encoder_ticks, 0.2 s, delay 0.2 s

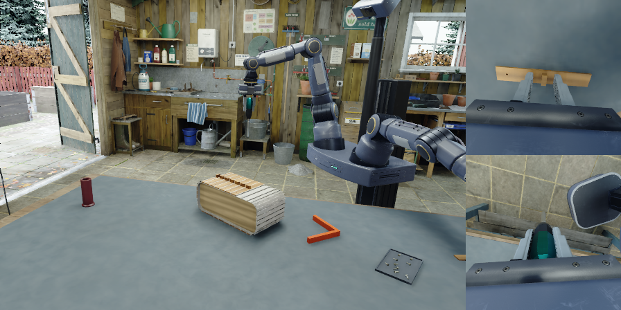R joints -35 20 -49 88 -5 74 96, 454 -301 337, 1 0 -100, -96 28 -1, 31. L joints 69 69 -41 24 36 72 25, 202 816 17, 0 0 -100, -94 -34 0, 34. Torso joints 532. Base. Camera 1131 1214 567, -35 -89 -28, -93 36 3
1645,2277,1488,3049,1993,2893,3137,31,2834,2831,1577,2325,2460,2868,2338,34,532,0,0,2048

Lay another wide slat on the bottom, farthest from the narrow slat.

1644,2276,1488,3048,1992,2894,3137,0,2834,2831,1577,2324,2460,2869,2338,0,532,0,0,2048
